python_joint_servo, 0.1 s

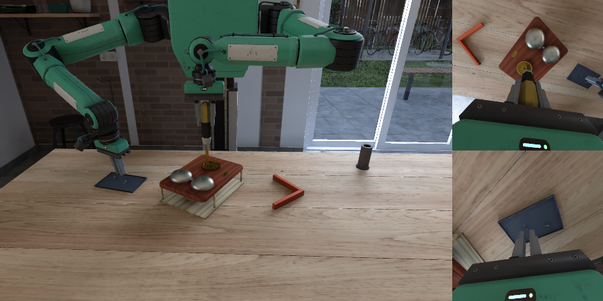R joints 60 62 -92 112 -107 70 -98, 442 -306 55, -11 7 -99, -49 -87 -1, 9. L joints 81 20 -89 113 81 -91 94, 456 -5 238, -1 0 -100, 3 -100 0, 28. Torso joints 704. Base. Camera 1284 92 537, -90 -4 -43, -4 100 -1
right.servo_j([1.055, 1.074, -1.613, 1.957, -1.866, 1.227, -1.710])
right.gripper.move(0.009)
left.servo_j([1.409, 0.347, -1.549, 1.964, 1.415, -1.588, 1.640])
left.gripper.move(0.028)
torso.move(0.704)
base.move(0.000, 0.000, 0.000)

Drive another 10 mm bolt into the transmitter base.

right.servo_j([1.060, 1.067, -1.629, 1.979, -1.929, 1.226, -1.808])
right.gripper.move(0.010)
left.servo_j([1.410, 0.346, -1.548, 1.964, 1.418, -1.590, 1.641])
left.gripper.move(0.000)
